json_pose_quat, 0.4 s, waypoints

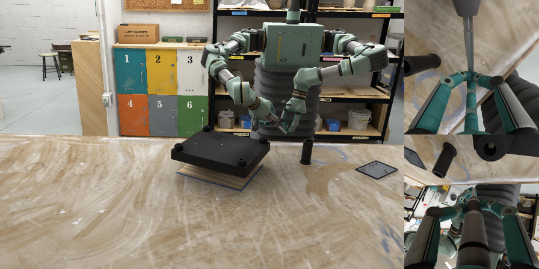R 484 -138 181, -52 62 -59, -80 -59 10, 23, tips 0 -17 145, 22 11 147, -14 7 145. L 402 -49 99, 18 -22 -96, -37 -92 14, 0, tips 0 3 145, 4 -2 145, -6 -4 147. Base. Camera 1805 -383 641, -93 -3 -38, -4 100 1
{"right": {"position": [0.484, -0.138, 0.181], "rotation": [0.165, -0.785, 0.423, 0.420], "gripper": 0.023, "thumb": [0.000, -0.017, 0.145], "index": [0.022, 0.011, 0.147], "middle": [-0.014, 0.007, 0.145]}, "left": {"position": [0.402, -0.049, 0.099], "rotation": [0.093, 0.973, -0.179, 0.110], "gripper": 0.000, "thumb": [0.000, 0.003, 0.145], "index": [0.004, -0.002, 0.145], "middle": [-0.006, -0.004, 0.147]}, "base": [0.000, 0.000, 0.000]}

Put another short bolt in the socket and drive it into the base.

{"right": {"position": [0.482, -0.139, 0.182], "rotation": [0.165, -0.786, 0.423, 0.420], "gripper": 0.022, "thumb": [0.000, 0.011, 0.127], "index": [-0.020, -0.012, 0.113], "middle": [0.021, -0.010, 0.116]}, "left": {"gripper": 0.051, "thumb": [0.000, -0.027, 0.122], "index": [-0.031, 0.018, 0.108], "middle": [0.032, 0.019, 0.106]}}
